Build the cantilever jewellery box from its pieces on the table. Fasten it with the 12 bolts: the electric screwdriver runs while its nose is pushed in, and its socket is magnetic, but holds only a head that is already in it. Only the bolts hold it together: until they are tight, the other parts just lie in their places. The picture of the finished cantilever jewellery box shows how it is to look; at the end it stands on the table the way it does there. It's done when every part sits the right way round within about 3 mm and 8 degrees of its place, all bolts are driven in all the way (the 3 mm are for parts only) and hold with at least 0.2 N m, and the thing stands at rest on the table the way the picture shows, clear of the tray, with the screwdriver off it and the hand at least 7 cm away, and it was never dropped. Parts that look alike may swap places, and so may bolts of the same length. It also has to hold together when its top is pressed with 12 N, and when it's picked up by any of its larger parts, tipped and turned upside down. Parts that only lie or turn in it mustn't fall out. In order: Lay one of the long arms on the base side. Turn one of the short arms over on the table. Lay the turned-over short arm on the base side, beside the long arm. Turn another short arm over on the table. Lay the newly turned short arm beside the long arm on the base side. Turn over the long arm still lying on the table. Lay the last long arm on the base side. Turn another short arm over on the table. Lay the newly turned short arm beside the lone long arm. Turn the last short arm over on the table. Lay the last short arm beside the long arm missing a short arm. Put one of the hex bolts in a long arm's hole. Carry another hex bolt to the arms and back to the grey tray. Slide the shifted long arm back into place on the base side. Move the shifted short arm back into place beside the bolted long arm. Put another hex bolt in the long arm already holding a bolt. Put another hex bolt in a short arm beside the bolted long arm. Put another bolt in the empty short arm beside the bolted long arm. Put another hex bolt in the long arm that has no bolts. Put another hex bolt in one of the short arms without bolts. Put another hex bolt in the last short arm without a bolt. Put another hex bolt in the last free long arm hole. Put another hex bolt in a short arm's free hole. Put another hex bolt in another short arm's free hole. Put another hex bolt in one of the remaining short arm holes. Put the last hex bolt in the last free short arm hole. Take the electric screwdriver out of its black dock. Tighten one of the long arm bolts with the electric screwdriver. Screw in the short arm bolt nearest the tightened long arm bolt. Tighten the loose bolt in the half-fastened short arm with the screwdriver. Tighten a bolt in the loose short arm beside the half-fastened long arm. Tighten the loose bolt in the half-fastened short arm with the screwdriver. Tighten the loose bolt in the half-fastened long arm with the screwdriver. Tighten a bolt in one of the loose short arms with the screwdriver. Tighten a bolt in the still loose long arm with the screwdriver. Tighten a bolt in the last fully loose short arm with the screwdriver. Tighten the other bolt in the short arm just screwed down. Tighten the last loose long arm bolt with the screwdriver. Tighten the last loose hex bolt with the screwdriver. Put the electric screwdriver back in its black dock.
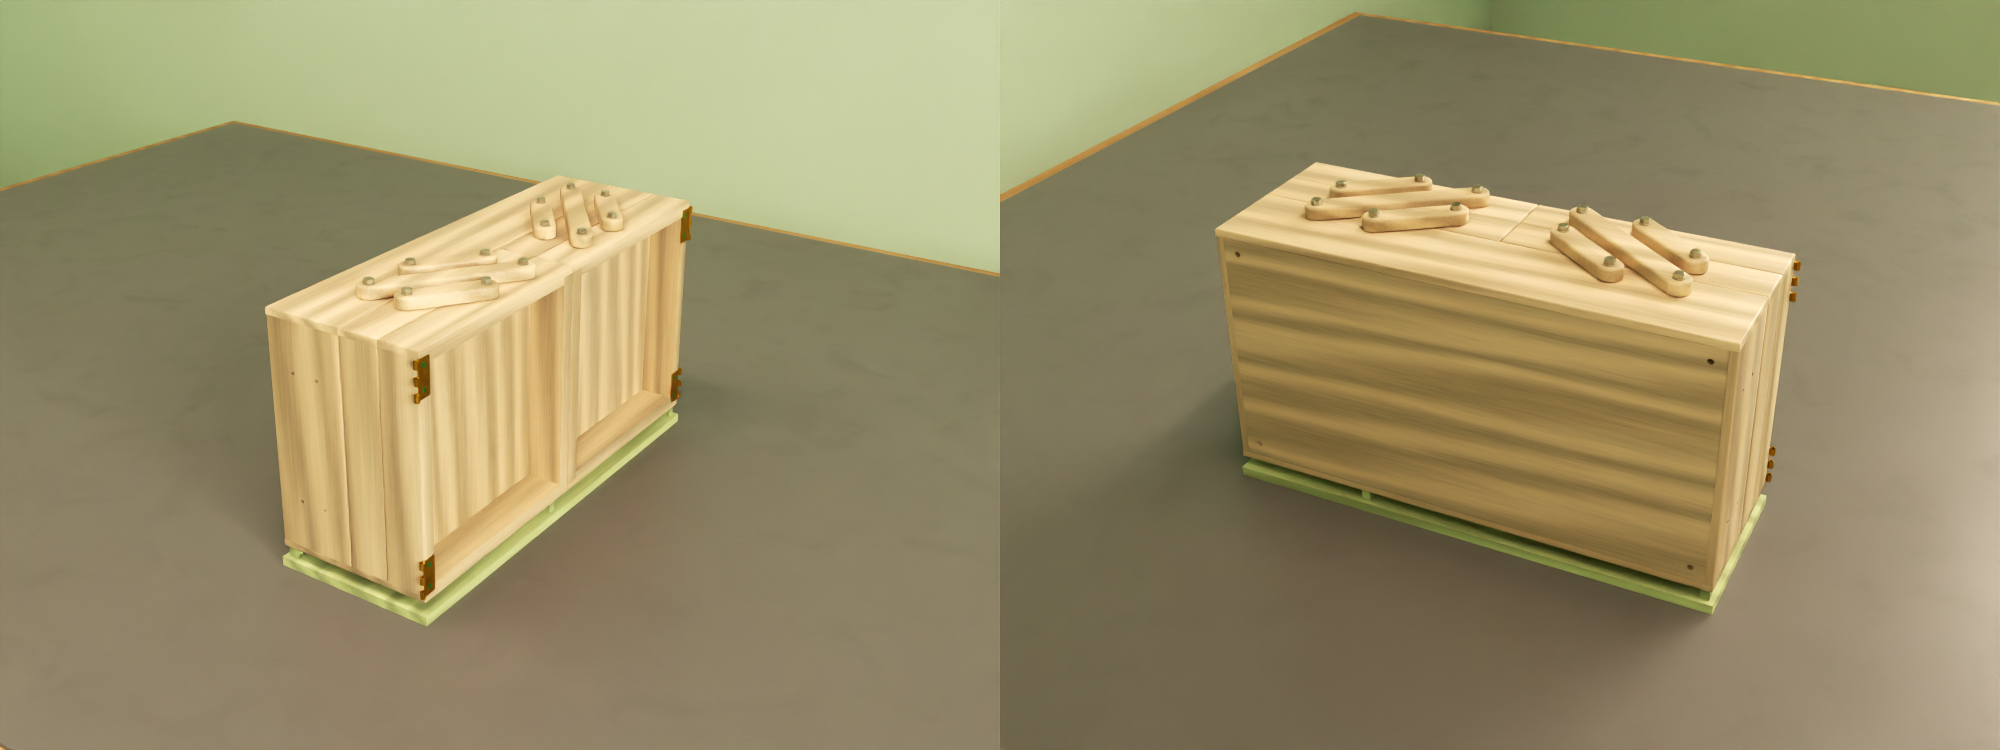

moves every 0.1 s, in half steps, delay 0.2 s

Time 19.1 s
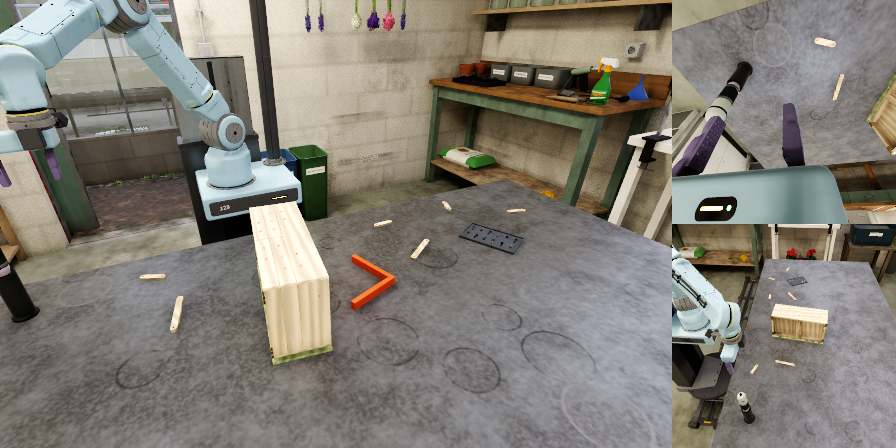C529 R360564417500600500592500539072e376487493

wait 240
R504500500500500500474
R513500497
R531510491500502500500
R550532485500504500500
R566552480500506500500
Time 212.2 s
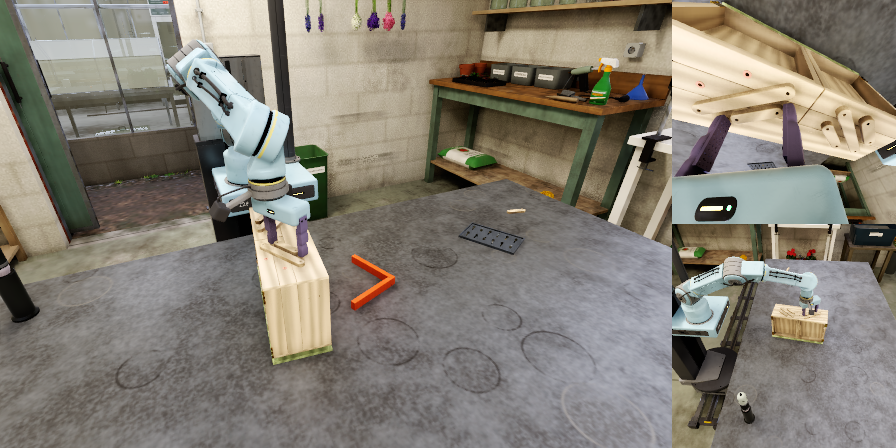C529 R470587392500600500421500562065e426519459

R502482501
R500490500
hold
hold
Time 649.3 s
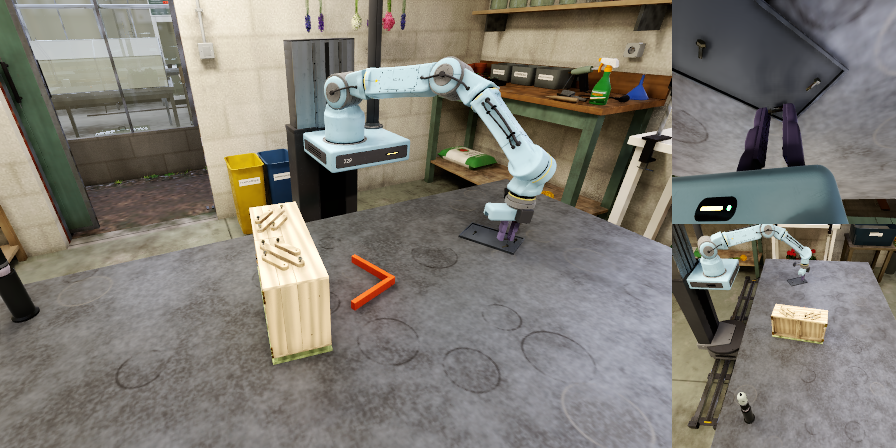C529 R612627452493600500599507487016e581534513

R492498503500564500500
R493502501500554500500
R496510500500540500500
R497516501500524500500
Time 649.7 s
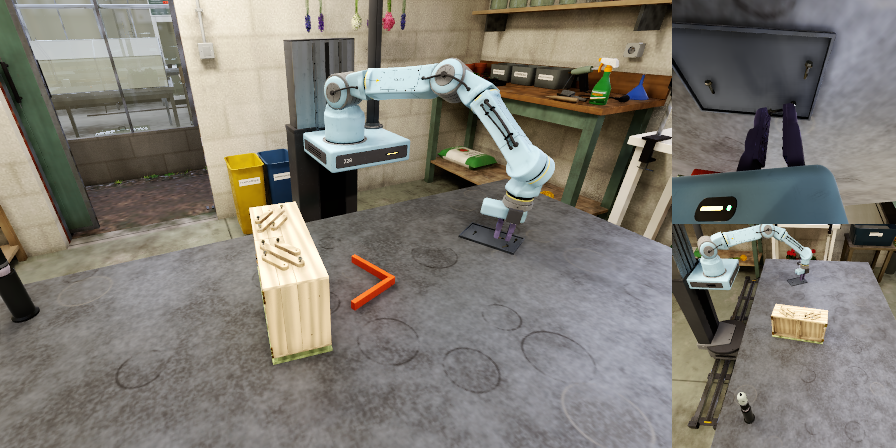C529 R610627452493600504585508447016e581535513

R499516502
R499514502
R500510500
R500506500
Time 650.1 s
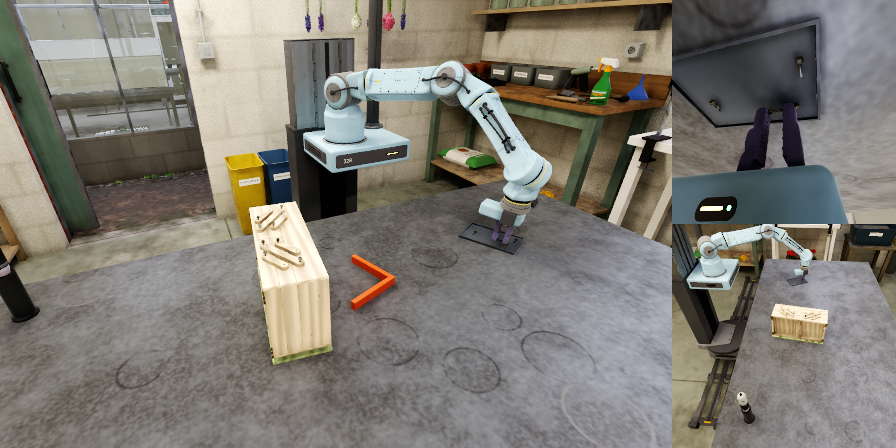C529 R610630452494600505576508435016e582538513

R500506500500500500514
R500506500500500500505
hold
hold
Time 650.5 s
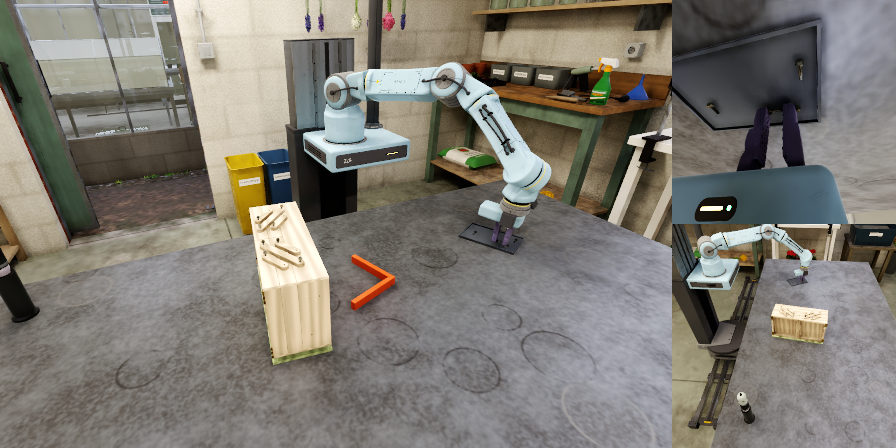C529 R610630452494600505576507435029e582538513

hold
hold
hold
hold
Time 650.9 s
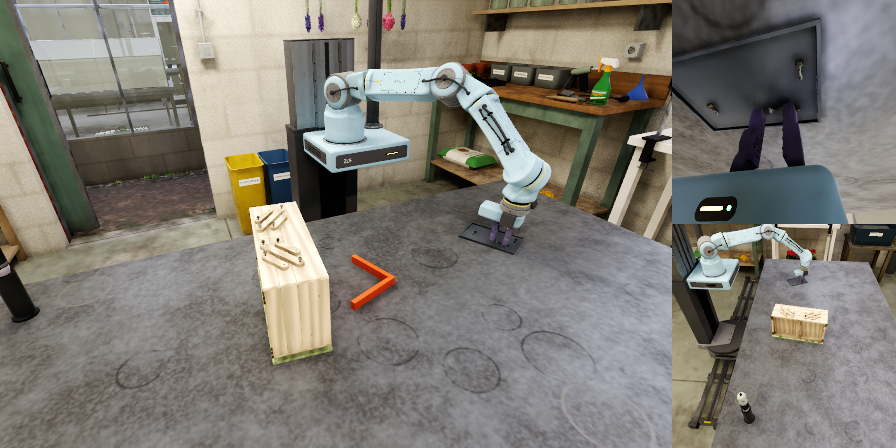C529 R610630452494600505576507435021e582538513

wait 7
R500502500
R501488498
R503472499500496500489e505484507
R504462500499484497500
R509466505497468496500
R512476506497450496500
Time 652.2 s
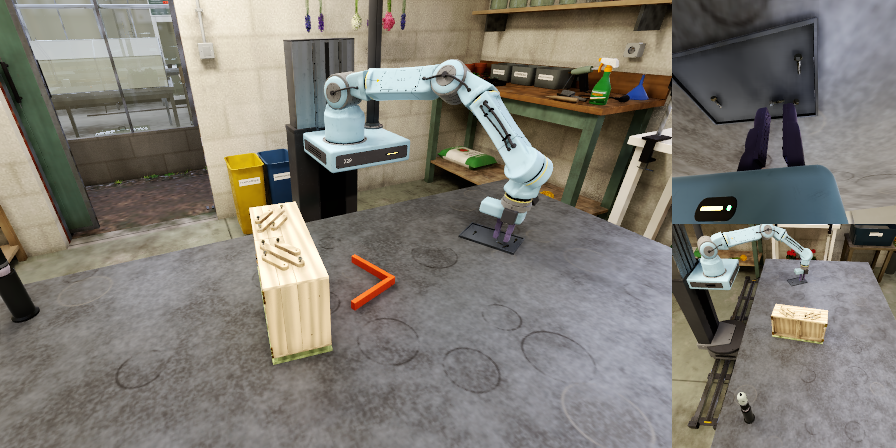C529 R611624452495600504581506441010e582534514

R515484510498436495500
R514486512498432495500
R514488512498430495500
R516490513500430496500
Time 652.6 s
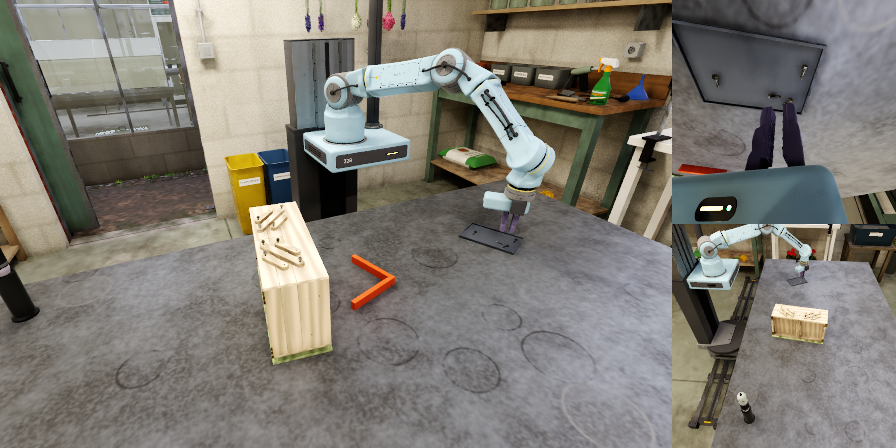C529 R613621454497600501598503478010e581527515

R514492512500430496500
R513494514499430497500
R513496514500430500500
R514496512500432500500
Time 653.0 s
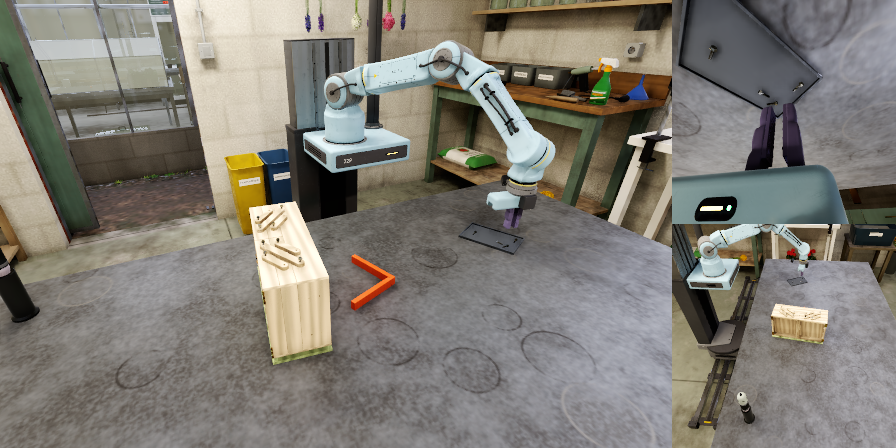C529 R617619457500600500593500537010e579523514

R513498514500430500500
R511498513500432500500
R511498513500432500500
R514498512500430500500
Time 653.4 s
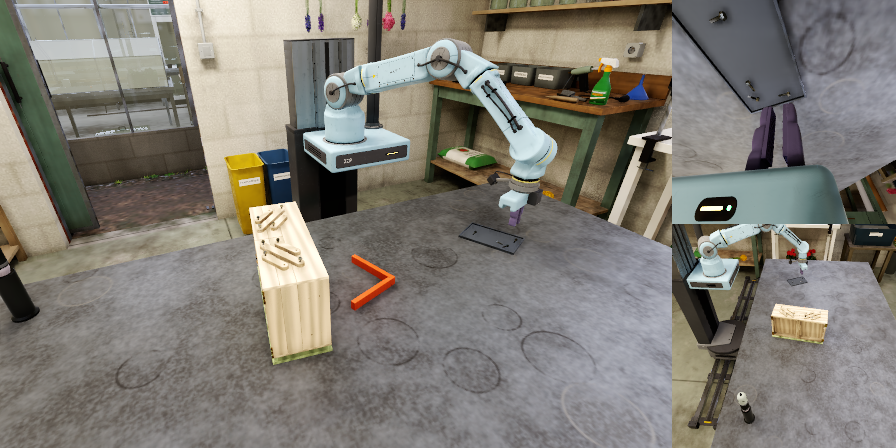C529 R619619460500600500562500578010e577522513

R514498512500430500500
R512498511500430504500
R511498510502432510500
R510500512500436518500
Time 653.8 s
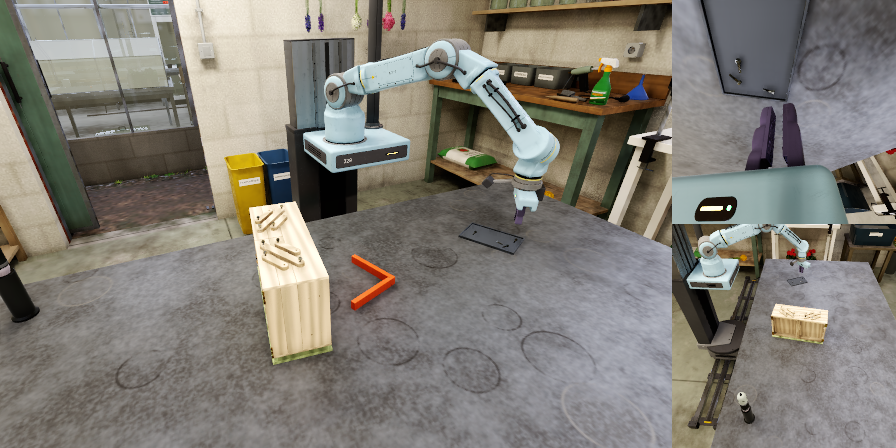C529 R622618463498600500514501599010e576521512

R509504509495438527500
R507504508488442537500
R504502505481450542500
R502502501474458545500
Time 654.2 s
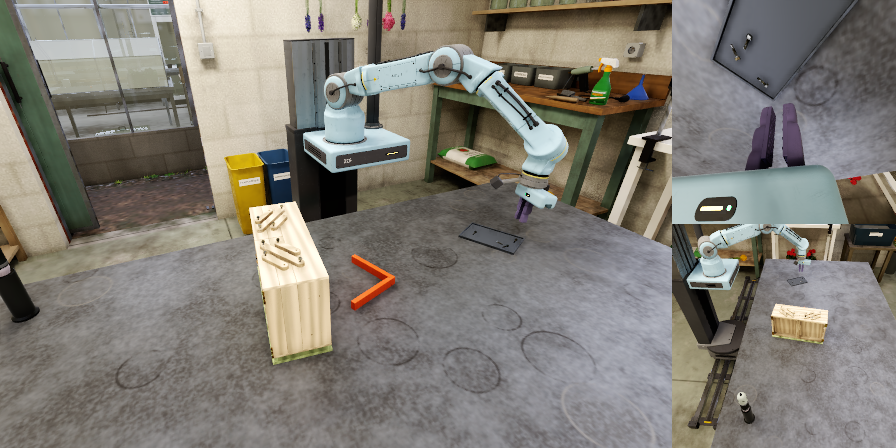C529 R624619465478597489469503595010e582527516

R501502498469462547500
R501502498465466547500
R504500497459470544500
R504498497460472538500
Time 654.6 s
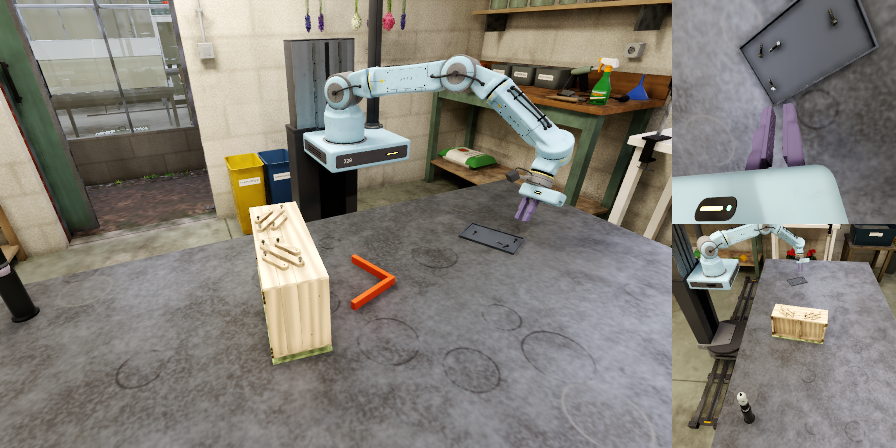C529 R624619464456582463445508583010e594535529

R504500497467476530500
R501502498476484521500
R501508498483490511500
R501510498491496504500
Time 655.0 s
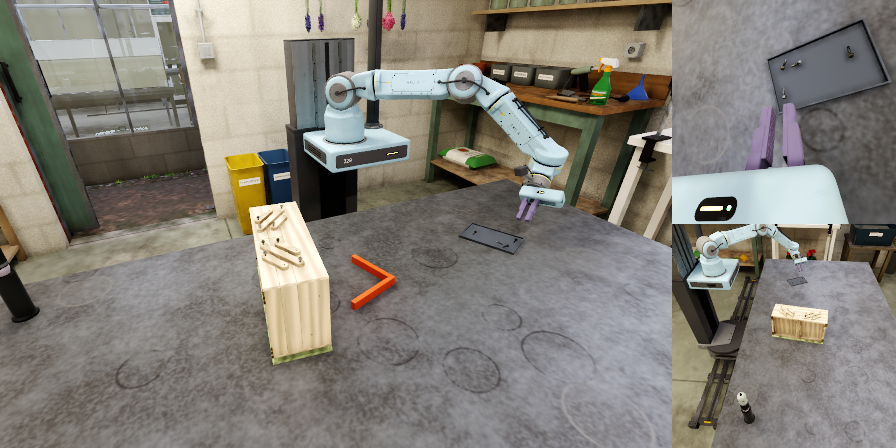C529 R625619464449559438429512569010e601543541

R500510500
hold
R498500499500500500500
hold
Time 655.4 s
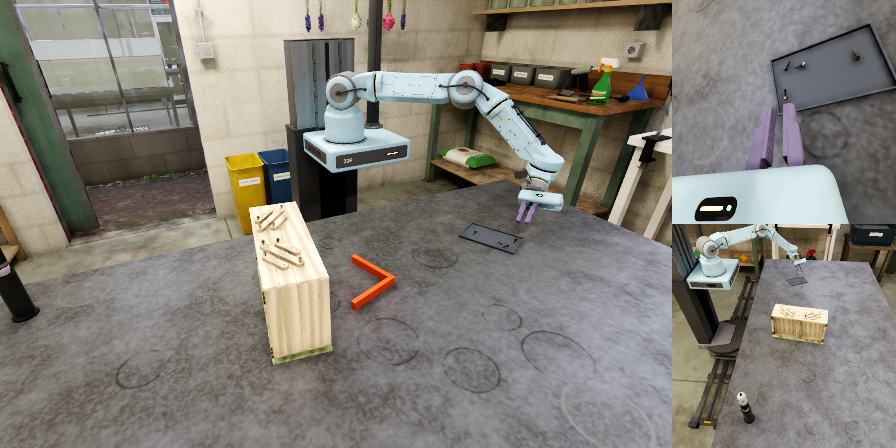C529 R625621463449555434427513568010e602546542

R500500500
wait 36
R498502499
R495512493
R489522486500502500500
